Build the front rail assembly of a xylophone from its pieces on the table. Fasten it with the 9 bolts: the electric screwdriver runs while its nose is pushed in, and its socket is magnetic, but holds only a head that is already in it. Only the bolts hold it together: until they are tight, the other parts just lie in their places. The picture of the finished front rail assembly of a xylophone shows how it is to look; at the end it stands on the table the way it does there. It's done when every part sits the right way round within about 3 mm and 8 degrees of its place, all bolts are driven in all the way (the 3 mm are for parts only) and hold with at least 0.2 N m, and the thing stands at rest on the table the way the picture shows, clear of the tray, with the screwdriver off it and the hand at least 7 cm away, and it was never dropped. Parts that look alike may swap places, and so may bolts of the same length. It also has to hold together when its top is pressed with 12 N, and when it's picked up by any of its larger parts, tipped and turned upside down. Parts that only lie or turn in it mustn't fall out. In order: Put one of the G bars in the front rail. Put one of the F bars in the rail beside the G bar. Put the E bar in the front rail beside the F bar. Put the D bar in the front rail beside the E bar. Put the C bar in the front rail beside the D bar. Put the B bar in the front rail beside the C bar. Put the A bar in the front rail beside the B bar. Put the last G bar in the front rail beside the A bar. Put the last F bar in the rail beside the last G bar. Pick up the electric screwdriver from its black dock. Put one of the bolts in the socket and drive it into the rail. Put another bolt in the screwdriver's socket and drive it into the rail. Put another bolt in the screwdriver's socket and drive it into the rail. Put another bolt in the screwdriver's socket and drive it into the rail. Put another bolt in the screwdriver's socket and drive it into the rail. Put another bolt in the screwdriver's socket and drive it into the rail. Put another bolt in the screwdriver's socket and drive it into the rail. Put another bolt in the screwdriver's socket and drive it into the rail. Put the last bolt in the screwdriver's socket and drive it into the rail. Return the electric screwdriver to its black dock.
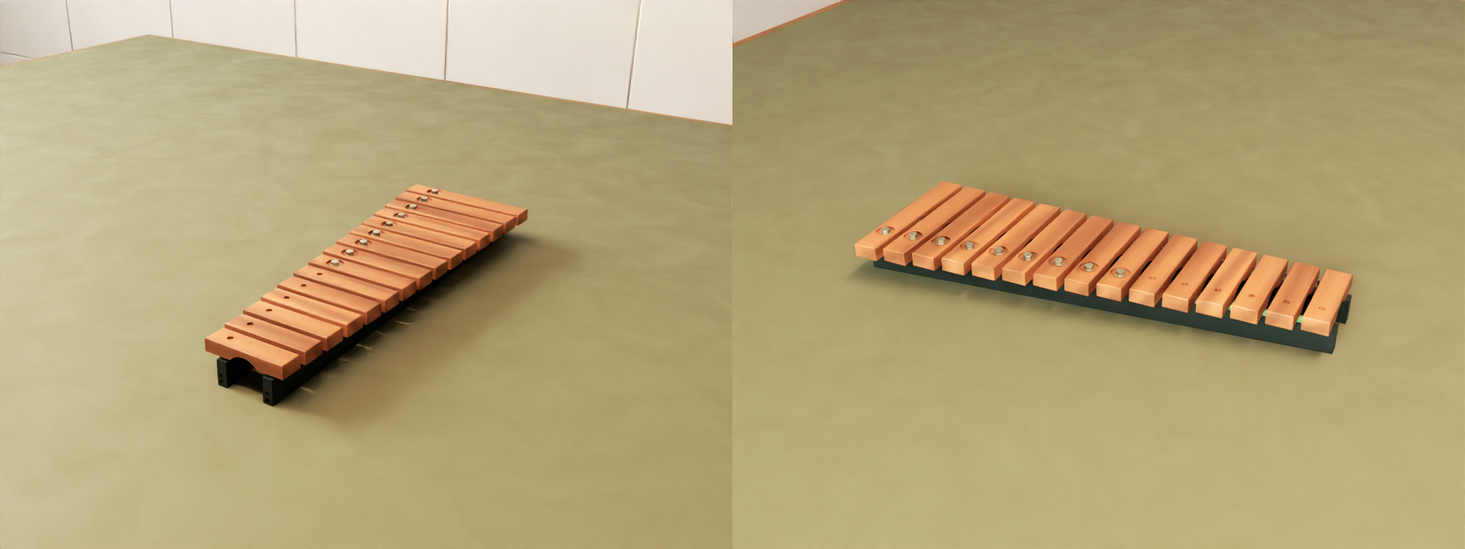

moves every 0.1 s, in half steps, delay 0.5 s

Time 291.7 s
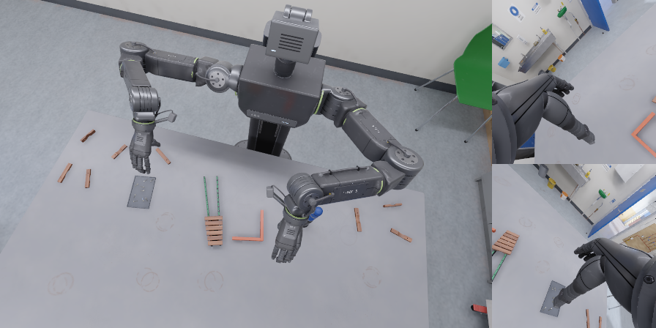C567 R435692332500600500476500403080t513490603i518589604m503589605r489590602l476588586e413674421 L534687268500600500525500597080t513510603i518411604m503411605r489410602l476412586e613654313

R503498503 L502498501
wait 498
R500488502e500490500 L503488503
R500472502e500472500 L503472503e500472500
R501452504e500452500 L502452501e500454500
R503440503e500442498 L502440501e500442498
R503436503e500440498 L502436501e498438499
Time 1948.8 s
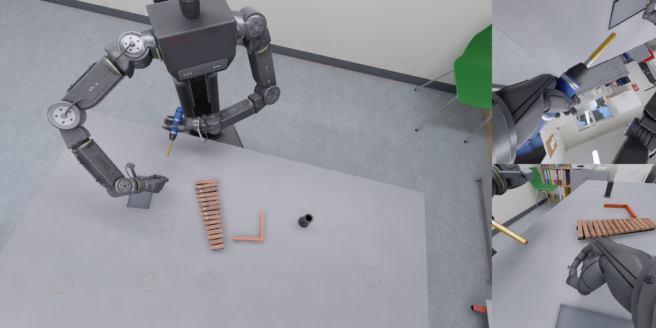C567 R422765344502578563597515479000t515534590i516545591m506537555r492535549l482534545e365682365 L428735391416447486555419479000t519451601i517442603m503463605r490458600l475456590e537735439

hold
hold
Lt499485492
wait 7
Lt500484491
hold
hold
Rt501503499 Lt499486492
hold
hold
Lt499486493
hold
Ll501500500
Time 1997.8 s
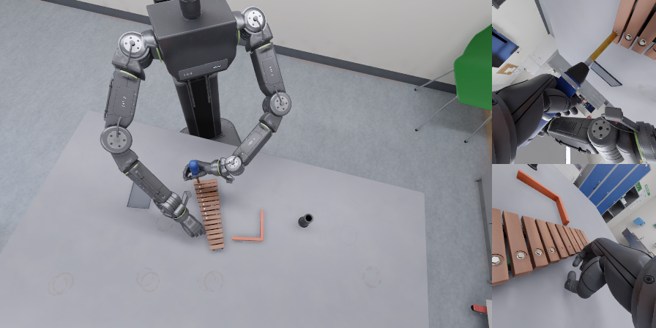C567 R466780290510599491574486434003t514528590i515551591m505537562r492534555l483533550e402693350 L455742333423511437559474424000t520451601i518443603m504463605r490458600l477456590e542707401

L501502504
hold
Lt500484491
hold
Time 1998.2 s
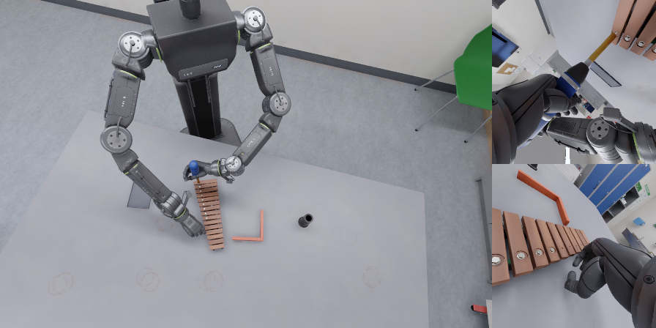C567 R466780290510599491574486434003t514528590i515551591m505537562r492534555l483533550e402693350 L455742332423512437559474424000t520451601i518443603m504464604r490458600l477456590e541707401

hold
L501502504t500485492l500501500
hold
hold
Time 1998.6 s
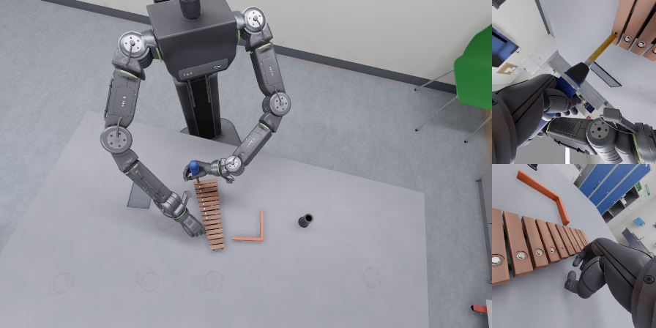C567 R466780290510599491574486434003t514528590i515551591m505537562r492534555l483533550e402693350 L455742332423512437559474423000t520451601i518443603m504464604r490458600l477456590e541707401

Ll500499500
L500504502t500484491
hold
Ll501501500
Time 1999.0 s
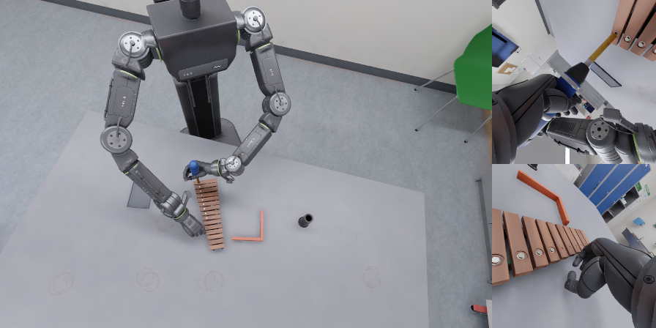C567 R466780290510599491574486434003t514528590i515551591m505537562r492534555l483533550e402693350 L455743333423512437559474424000t520451601i518443603m504464604r490458600l477456591e541707401

Lt500485492m500504498
hold
L502504501
hold
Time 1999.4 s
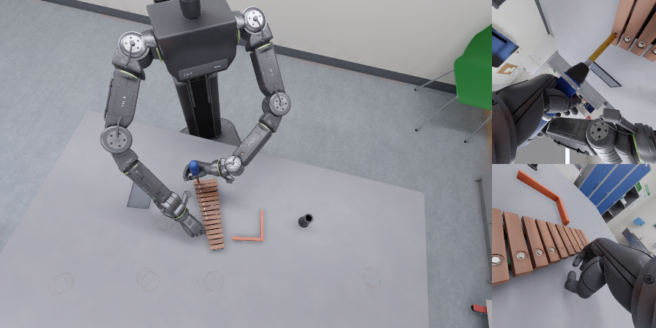C567 R466780290510599491574486434003t514528590i515551591m505537562r492534555l483533550e402693350 L455743332423512437559474424000t520451601i518443603m504464604r490458600l476455591e541707401

hold
L503502503
hold
hold
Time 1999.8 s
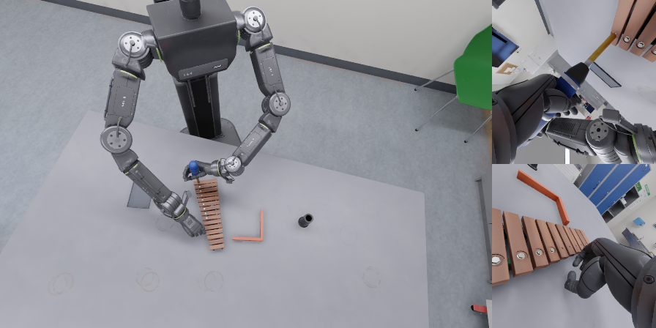C567 R466780290510599491574486434003t514528590i515551591m505537562r492534555l483533550e402693350 L455743332423512437559474424000t520451601i518443603m504464604r490458600l477456591e541707401

Lt500484491
L501502504
hold
hold
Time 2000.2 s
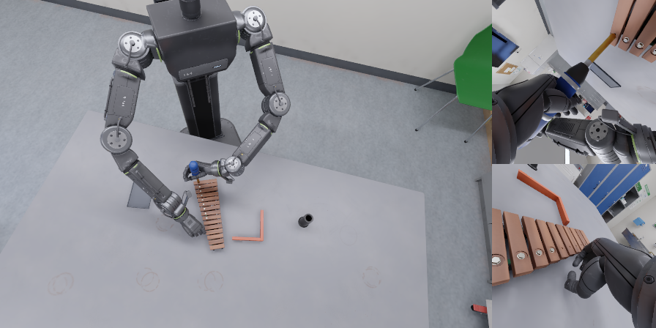C567 R466780290510599491574486434003t514528590i515551591m505537562r492534555l483533550e402693350 L455743332423512437559474423000t520451601i518443603m504464604r490458600l477456591e541707401

Lt499485492i499508498
L500504502
hold
hold
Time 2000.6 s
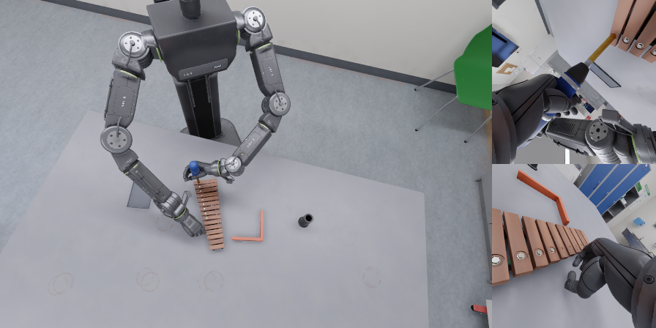C567 R466780290510599491574486434003t514528590i515551591m505537562r492534555l483533550e402693350 L455743332423512437559474424000t520451601i518443603m504464604r490458600l477456591e541707401

L503502503t500484491
hold
L503502503
Lt500485492
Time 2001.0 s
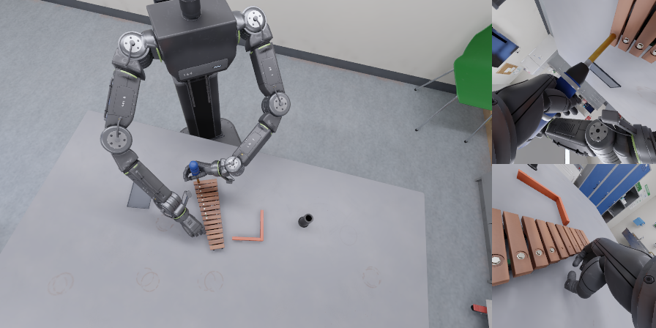C567 R466780290510599491574486434003t514528590i515551591m505537562r492534555l483533550e402693350 L455743332423512437559474424000t520451601i517443603m504464604r490458600l477456591e541707401

hold
hold
L501504504
Lt500484491
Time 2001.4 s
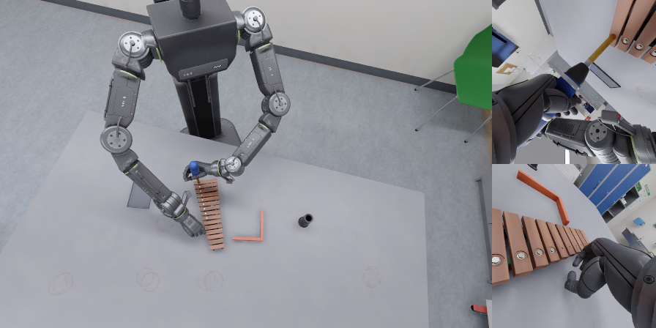C567 R466780290510599491574486434003t514528590i515551591m505537562r492534555l483533550e402693350 L455744332423512437559474424000t520451601i517443603m504464604r490458600l477456591e541707401

hold
Ll500500499
L500504502t500485492
hold
